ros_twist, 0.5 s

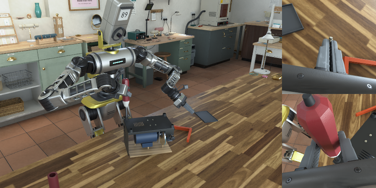R 358 -137 1054, -28 78 -56, 94 34 1, 33. L 471 282 860, 70 35 -62, 47 -88 4, 2. Base. Camera 1279 -859 1531, -69 62 -38, 67 75 0

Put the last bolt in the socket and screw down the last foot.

right_twist: {linear: {x: 0.000, y: -0.001, z: -0.001}, angular: {x: 0.00, y: 0.00, z: 0.00}}
right_gripper: {position: 0.024}
left_twist: {linear: {x: -0.006, y: -0.222, z: 0.076}, angular: {x: 0.31, y: -0.78, z: -0.45}}
left_gripper: {position: 0.004}
cmd_vel: {linear: {x: 0.000, y: 0.000}, angular: {z: 0.000}}
